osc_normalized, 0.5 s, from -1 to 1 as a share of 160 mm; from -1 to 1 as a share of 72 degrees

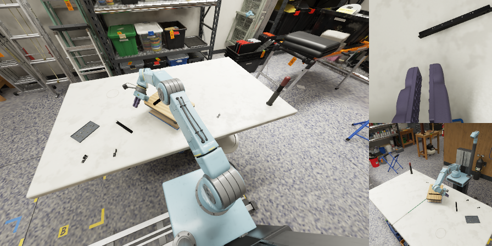R 656 260 138, -45 60 -66, 86 50 -13, 10. Base. Camera 11 159 675, 59 -21 -78, -34 -94 0

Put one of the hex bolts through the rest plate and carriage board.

[0.046, 0.219, -0.002, 0.117, -0.029, 0.075, 0.71, 0.000, 0.000, 0.000]
